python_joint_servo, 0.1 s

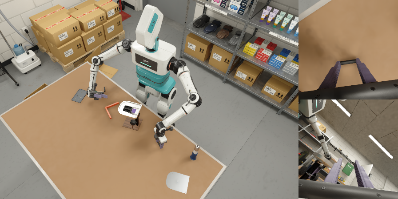R joints 55 46 -110 58 42 100 2, 467 -208 219, 17 82 54, 76 -46 46, 42. L joints 87 51 -117 84 -89 61 1, 490 351 24, 0 0 -100, 52 85 0, 53. Torso joints 383. Base. Camera 1198 712 1615, -52 -33 -79, -54 84 0
right.servo_j([0.968, 0.805, -1.925, 1.014, 0.740, 1.743, 0.033])
right.gripper.move(0.042)
left.servo_j([1.522, 0.898, -2.042, 1.459, -1.548, 1.062, 0.010])
left.gripper.move(0.053)
torso.move(0.383)
base.move(0.000, 0.000, 0.000)

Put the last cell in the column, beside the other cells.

right.servo_j([0.996, 0.868, -1.947, 1.073, 0.693, 1.686, 0.013])
right.gripper.move(0.082)
left.servo_j([1.542, 0.908, -2.036, 1.476, -1.546, 1.083, 0.006])
left.gripper.move(0.043)
